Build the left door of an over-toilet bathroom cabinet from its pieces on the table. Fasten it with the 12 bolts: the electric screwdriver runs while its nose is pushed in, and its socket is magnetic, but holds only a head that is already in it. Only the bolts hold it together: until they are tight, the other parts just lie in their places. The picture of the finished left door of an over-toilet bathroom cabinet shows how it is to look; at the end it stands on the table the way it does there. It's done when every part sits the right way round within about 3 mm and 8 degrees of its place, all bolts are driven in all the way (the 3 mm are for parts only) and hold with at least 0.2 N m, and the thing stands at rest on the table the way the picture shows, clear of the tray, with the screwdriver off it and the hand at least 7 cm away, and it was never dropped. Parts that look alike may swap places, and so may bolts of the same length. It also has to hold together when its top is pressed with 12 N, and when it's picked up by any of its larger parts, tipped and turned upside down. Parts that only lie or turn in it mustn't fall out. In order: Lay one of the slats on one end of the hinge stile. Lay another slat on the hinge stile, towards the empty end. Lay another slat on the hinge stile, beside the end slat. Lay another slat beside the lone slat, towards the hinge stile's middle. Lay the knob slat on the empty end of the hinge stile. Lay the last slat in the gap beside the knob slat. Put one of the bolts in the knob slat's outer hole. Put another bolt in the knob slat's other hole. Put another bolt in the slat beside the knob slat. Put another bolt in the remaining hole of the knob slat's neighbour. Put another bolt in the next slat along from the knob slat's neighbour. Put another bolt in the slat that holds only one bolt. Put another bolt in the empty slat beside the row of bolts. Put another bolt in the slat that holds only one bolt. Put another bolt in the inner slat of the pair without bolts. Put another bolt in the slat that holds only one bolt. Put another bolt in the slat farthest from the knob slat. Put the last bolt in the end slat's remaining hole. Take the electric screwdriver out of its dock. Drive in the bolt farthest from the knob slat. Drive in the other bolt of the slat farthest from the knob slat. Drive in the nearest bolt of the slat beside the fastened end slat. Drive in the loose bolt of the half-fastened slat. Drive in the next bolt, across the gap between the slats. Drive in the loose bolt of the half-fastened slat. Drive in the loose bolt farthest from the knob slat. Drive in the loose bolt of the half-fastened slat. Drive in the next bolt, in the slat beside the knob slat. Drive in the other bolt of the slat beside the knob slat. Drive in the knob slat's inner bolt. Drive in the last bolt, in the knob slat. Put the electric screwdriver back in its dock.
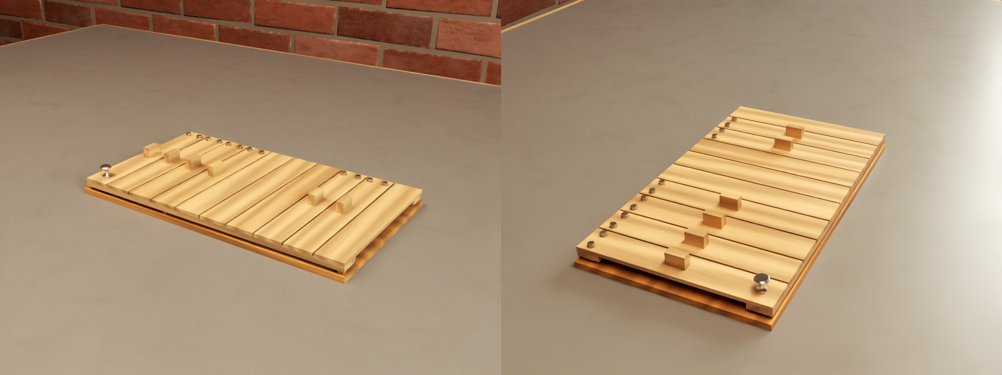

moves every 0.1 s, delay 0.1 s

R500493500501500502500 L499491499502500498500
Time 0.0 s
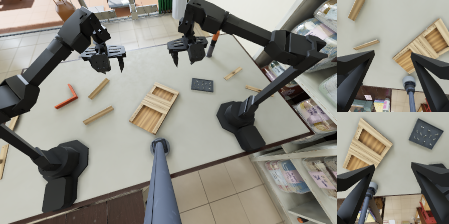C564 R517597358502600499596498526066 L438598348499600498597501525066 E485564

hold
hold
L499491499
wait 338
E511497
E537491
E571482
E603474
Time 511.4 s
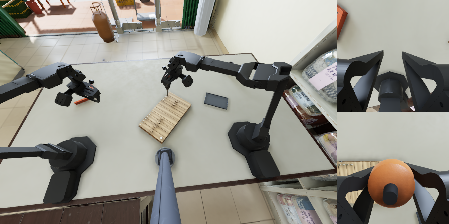C560 R499632375474595518553498585037 L406629341507600502594494465034 E494560

hold
hold
hold
hold
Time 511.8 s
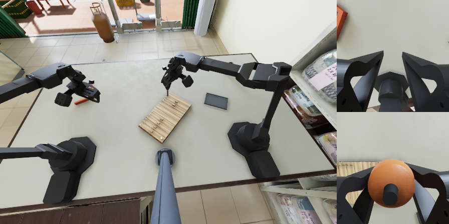C560 R499632375474595518553498585037 L406629341507600502594494465034 E494560

hold
hold
hold
hold
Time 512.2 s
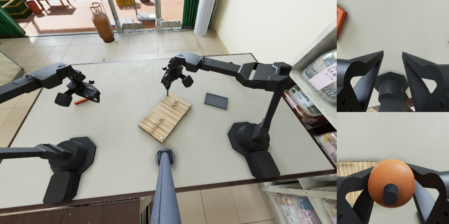C560 R499632375474595518553498585037 L406629341507600502594494465034 E494560

hold
hold
hold
hold
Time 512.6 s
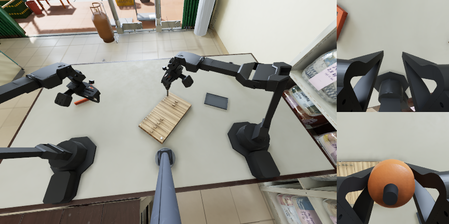C560 R499632375474595518553498585037 L406629341507600502594494465034 E494560

hold
hold
hold
hold
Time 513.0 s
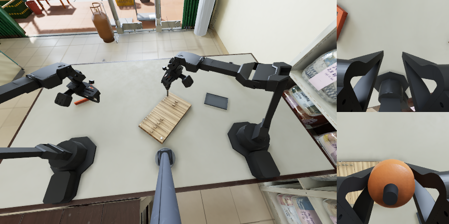C560 R499632375474595518553498585037 L406629341507600502594494465034 E494560

hold
hold
hold
hold
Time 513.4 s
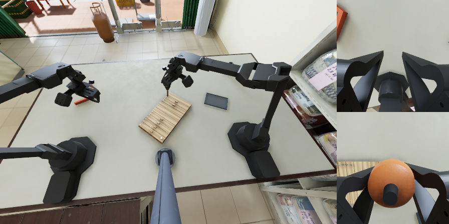C560 R499632375474595518552498585037 L406629341507600502594494465034 E494560

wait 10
R505498499501501502500
R505485496506501509500
R508478493509501515500
R510479491512501518500
R511482490513500520500
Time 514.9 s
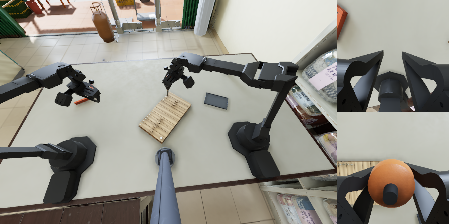C560 R500631374469593522553498585037 L406629341507600502594494465034 E494560

R512483490514500521500
R512485489514500523500
R512486489515499523500
R509484491513499521500
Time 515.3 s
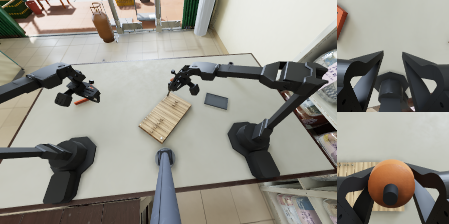C560 R505632371454583532553497585037 L406629341507600502594494465034 E494560

R505481493510499516500
R499473498507500511500
R493464501505500508500
R486461503502499502500
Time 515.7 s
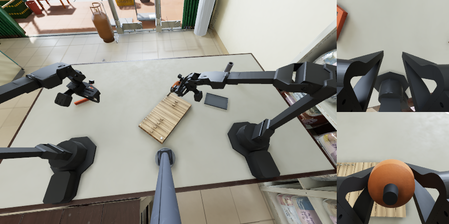C560 R508633368443572539553497585037 L406629341507600502594494465034 E494560

R478464502497497495500
R474467501495497492500
R475477499494497491500
R480481499496497494500
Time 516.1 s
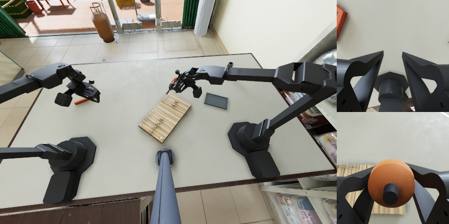C560 R505627369447577536552497585037 L406629341507600502594494465034 E494560

R485482500498498497500
hold
R491483501
R492483501502499503500
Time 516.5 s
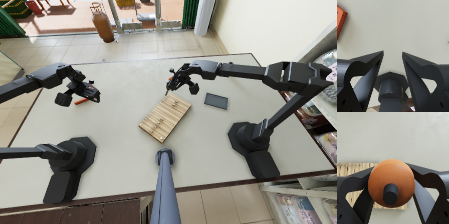C560 R502627368454583530551497586037 L406629341507600502594494465034 E494560

hold
hold
hold
hold
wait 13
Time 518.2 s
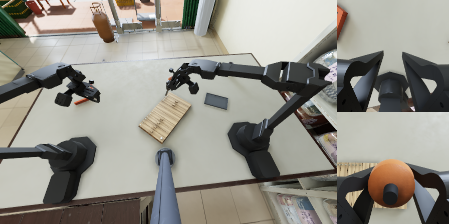C560 R501627368454584530551497586037 L406629341507600502594494465034 E494560

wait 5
R496484500
R498486498
R499493498502499503500
R499500498501499502500
R497499499
R496497500
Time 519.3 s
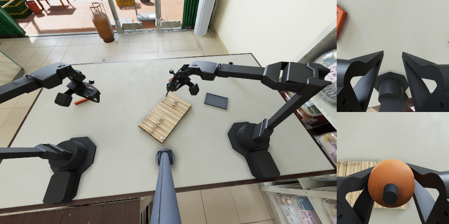C560 R502629368455584529550497586037 L406629341507600502594494465034 E494560

R495496501
hold
R493489505502500502500
R491486509501500501500
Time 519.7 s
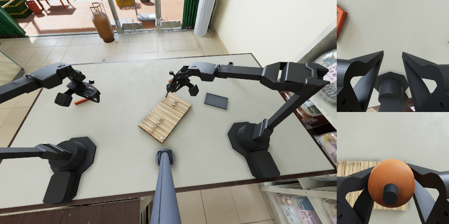C560 R502630368455584529550497586037 L406629341507600502594494465034 E494560

R487485512498500497500
R485486514496501493500
R484490514494501490500
R485494513493501488500
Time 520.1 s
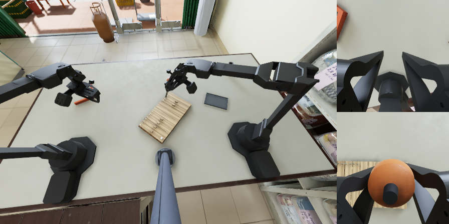C560 R499630370461589525550497586037 L406629341507600502594494465034 E494560

R488498511493501489500
R492501509495500492500
R496503506497500495500
R498503505
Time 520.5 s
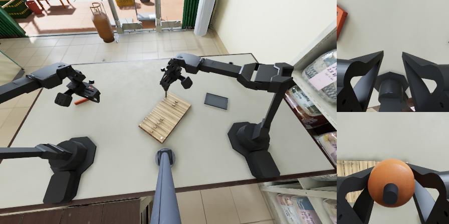C560 R496631371473594518550498587037 L406629341507600502594494465034 E494560

R501506503499500498500
R504509501499500498500
R504510501
hold
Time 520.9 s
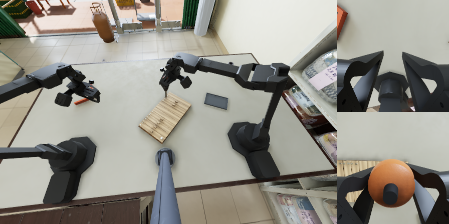C560 R496631372474595517550498587037 L406629341507600502594494465034 E494560

hold
hold
R504509501
hold
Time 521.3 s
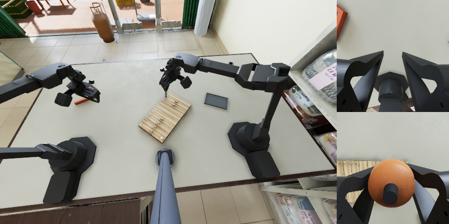C560 R496631372474595517550498587037 L406629341507600502594494465034 E494560

hold
hold
hold
hold
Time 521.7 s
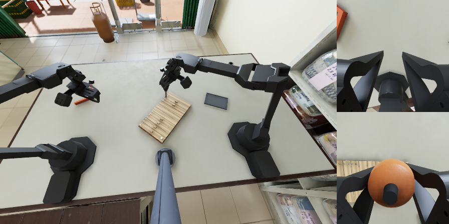C560 R496632372474595517550498587037 L406629341507600502594494465034 E494560

hold
hold
hold
hold
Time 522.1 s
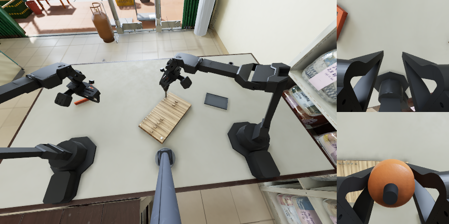C560 R496632372474595517550498587037 L406629341507600502594494465034 E494560

hold
hold
hold
hold
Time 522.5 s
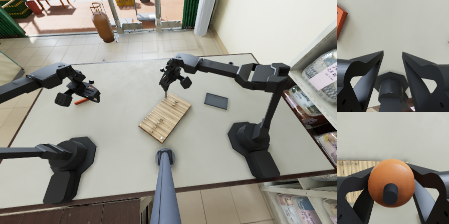C560 R496632372474595517550498587037 L406629341507600502594494465034 E494560

hold
hold
hold
hold
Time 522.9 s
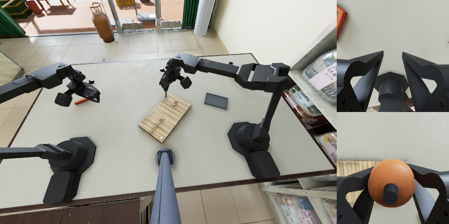C560 R496632372474595517550498587037 L406629341507600502594494465034 E494560

hold
hold
hold
hold
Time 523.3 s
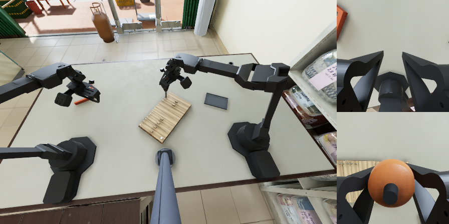C560 R496632372474595517550498587037 L406629341507600502594494465034 E494560

hold
hold
hold
hold
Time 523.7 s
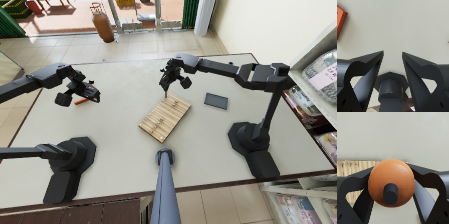C560 R496632372474595517550498587037 L406629341507600502594494465034 E494560

hold
hold
hold
hold
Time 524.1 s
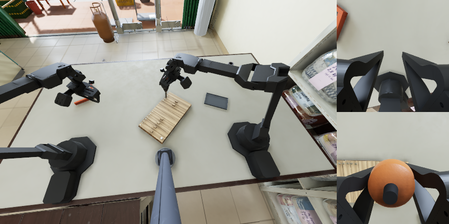C560 R496632372474595517550498587037 L406629341507600502594494465034 E494560

hold
hold
hold
hold
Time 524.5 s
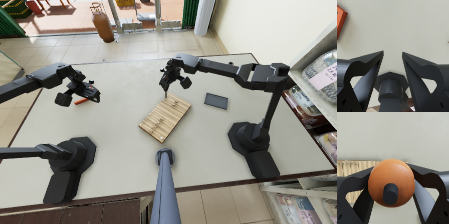C560 R496632372474595517550498587037 L406629341507600502594494465034 E494560

hold
hold
hold
hold
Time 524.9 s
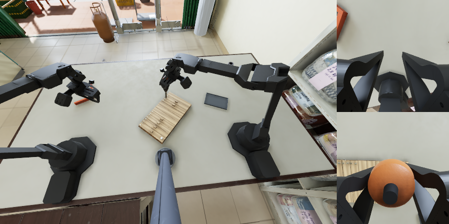C560 R496632372474595517549498587037 L406629341507600502594494465034 E494560

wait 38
R505497499502501503500
R506484495506501510500
R508478493509501515500
R509479491511500518500
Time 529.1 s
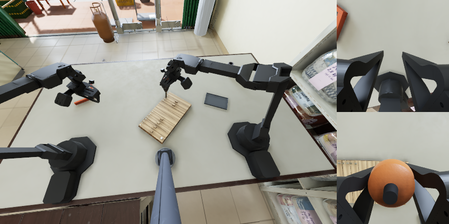C560 R497632371471594519550498587037 L406629341507600502594494465034 E494560

R510482491512500520500
R512484490513500522500
R512485490514500523500
R512486489514500524500
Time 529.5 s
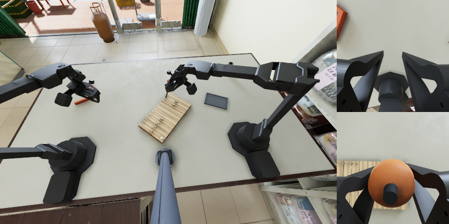C560 R501632369457586528550497586037 L406629341507600502594494465034 E494560

R509484491513499521500
R505481494510499516500
R498473498507499511500
R493464501
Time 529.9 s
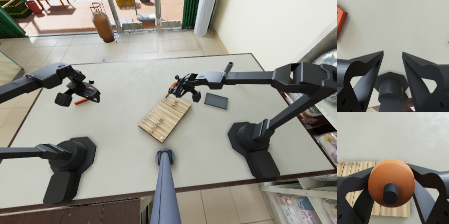C560 R505633365443574537551497586037 L406629341507600502594494465034 E494560

R486460503501499503500
R478462503497498496500
R475466502495497492500
R477477500495497491500
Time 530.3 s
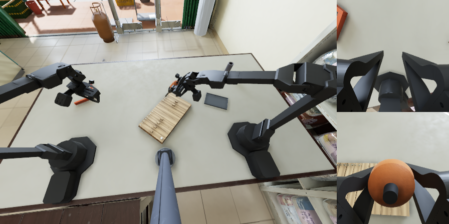C560 R504629366443574536550497586037 L406629341507600502594494465034 E494560

R482481499496498493500
R486482500498498497500
R489482501
R491483502501499502500
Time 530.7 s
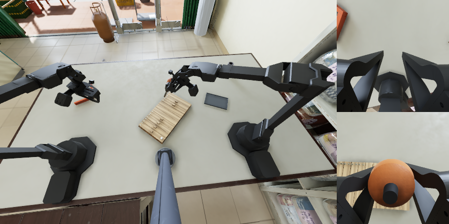C560 R500627365452583529548497587037 L406629341507600502594494465034 E494560

hold
hold
hold
hold
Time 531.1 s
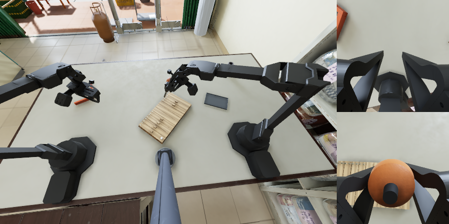C560 R499627366454584528548497588037 L406629341507600502594494465034 E494560

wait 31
R496484500
R499485499503500505500
R500491498502500504500
R500499498501500503500
R498498499
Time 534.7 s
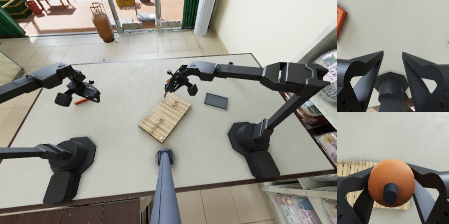C560 R499628365454584528548497588037 L406629341507600502594494465034 E494560

R496495500
R495494501502500503500
hold
R494489504501500502500
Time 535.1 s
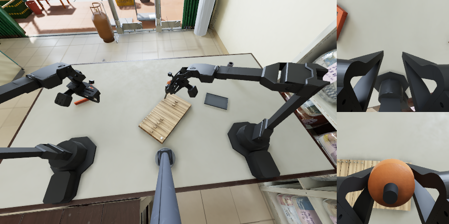C560 R500630365454584528548497588037 L406629341507600502594494465034 E494560

R492486507
R488485510499501498500
R485485512496501494500
R484488513494501489500
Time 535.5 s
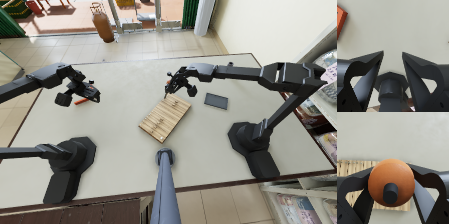C560 R499630366455585527548497588037 L406629341507600502594494465034 E494560

R484492513493501487500
R487497511493500488500
R492500508495500491500
R496502506497500495500
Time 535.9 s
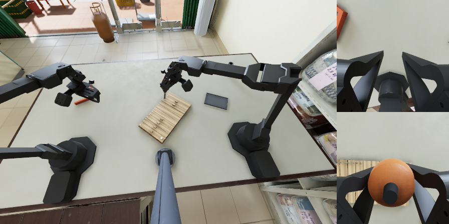C560 R495630368469593520548498588037 L406629341507600502594494465034 E494560

R499504504
R501506503499500498500
R503509502499500498500
R504510501
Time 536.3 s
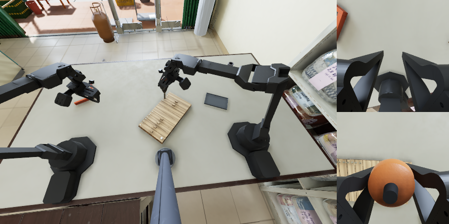C560 R494631369473595517548498588037 L406629341507600502594494465034 E494560

hold
hold
hold
hold
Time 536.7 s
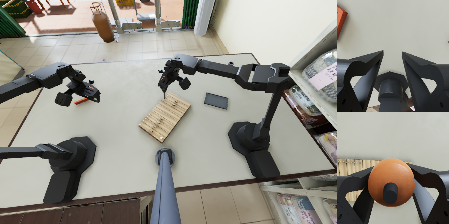C560 R494631369473595517548498588037 L406629341507600502594494465034 E494560

hold
hold
hold
hold
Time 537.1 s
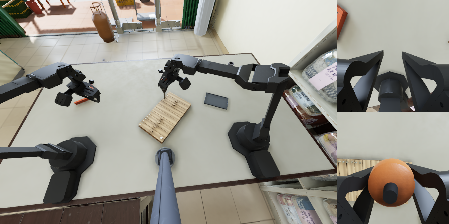C560 R494631369473595517548498588037 L406629341507600502594494465034 E494560

hold
R504509501
hold
hold
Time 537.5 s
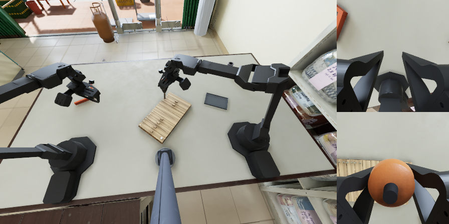C560 R494632369473595517548498588037 L406629341507600502594494465034 E494560

hold
hold
hold
hold
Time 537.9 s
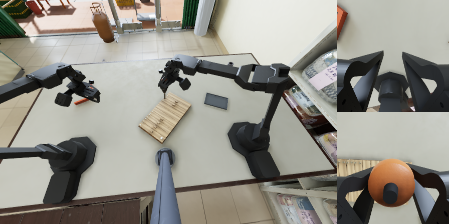C560 R494632369473595517548498588037 L406629341507600502594494465034 E494560

hold
hold
hold
hold
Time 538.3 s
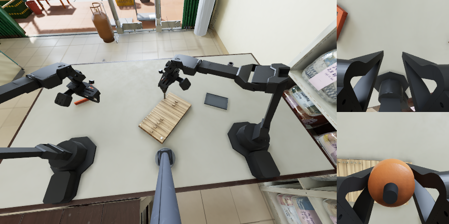C560 R494632369473595517548498588037 L406629341507600502594494465034 E494560

hold
hold
hold
hold
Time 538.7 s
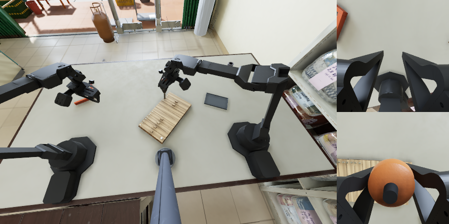C560 R494632369473595517548498588037 L406629341507600502594494465034 E494560

hold
hold
hold
hold
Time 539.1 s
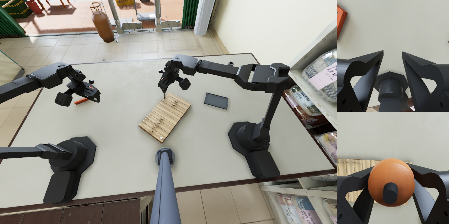C560 R494632369473595517548498588037 L406629341507600502594494465034 E494560

hold
hold
hold
hold
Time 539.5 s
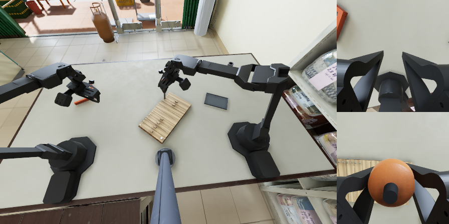C560 R494632369473595517548498588037 L406629341507600502594494465034 E494560

hold
hold
hold
hold
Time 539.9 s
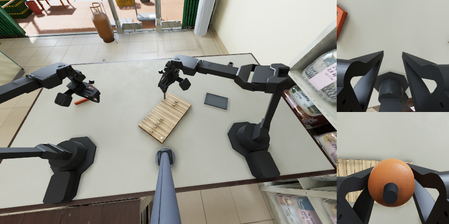C560 R494632369473595517548498588037 L406629341507600502594494465034 E494560

hold
hold
hold
hold
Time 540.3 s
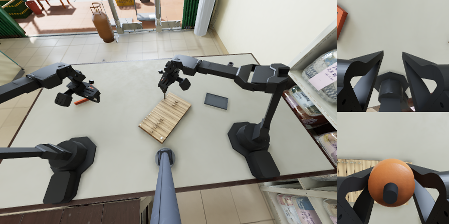C560 R494632369473595517548498588037 L406629341507600502594494465034 E494560

hold
hold
hold
hold
